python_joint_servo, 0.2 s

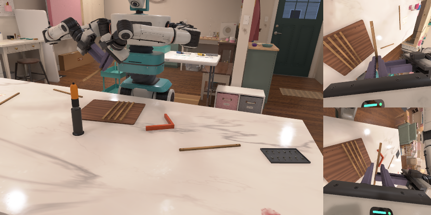R joints 73 52 -65 117 -70 62 -101, 403 -35 251, 0 76 -65, 35 61 71, 26. L joints 90 25 -84 77 -50 79 43, 445 -31 242, -35 -61 -71, 0 -76 65, 9. Torso joints 328. Base. Camera 1454 561 495, -89 -26 -37, -30 95 4
right.servo_j([1.282, 0.914, -1.130, 2.037, -1.213, 1.077, -1.759])
right.gripper.move(0.026)
left.servo_j([1.568, 0.431, -1.461, 1.353, -0.870, 1.373, 0.755])
left.gripper.move(0.009)
torso.move(0.328)
base.move(0.000, 0.000, 0.000)

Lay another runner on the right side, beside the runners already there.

right.servo_j([1.286, 0.938, -1.112, 2.035, -1.186, 1.096, -1.777])
left.servo_j([1.569, 0.431, -1.461, 1.353, -0.870, 1.372, 0.756])
left.gripper.move(0.000)
